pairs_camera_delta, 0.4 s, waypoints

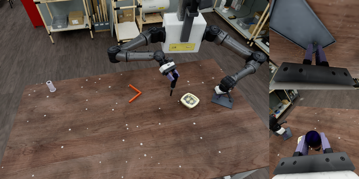R 258 -78 1120, 54 83 -17, -81 45 -37, 37. L 634 45 1315, 0 54 84, -99 11 -7, 13. Base. Camera 1824, -2 -66 -75

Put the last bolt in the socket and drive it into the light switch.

R: position x=+0 y=+0 z=-1 rotation rx=-0.1 ry=+0.0 rz=+0.0 grip=-10 | L: position x=+0 y=-9 z=-13 rotation rx=+6.1 ry=-0.4 rz=+0.6 grip=-4 | base forward=+0 left=+0 turn_left=+0.0
